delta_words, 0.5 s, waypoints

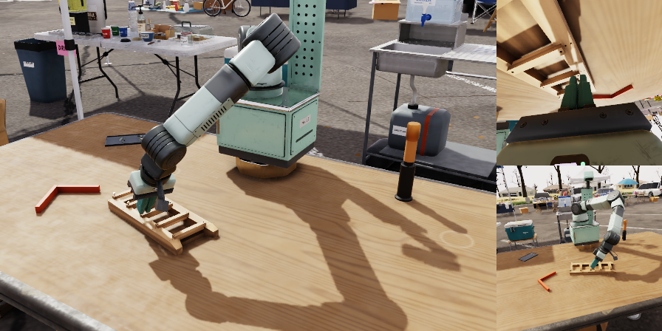R -257 554 1017, -35 85 39, -83 -8 -56, 6. Camera 616, 0 40 92, 100 0 0

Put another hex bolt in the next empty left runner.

R left 1 down 7 close 6
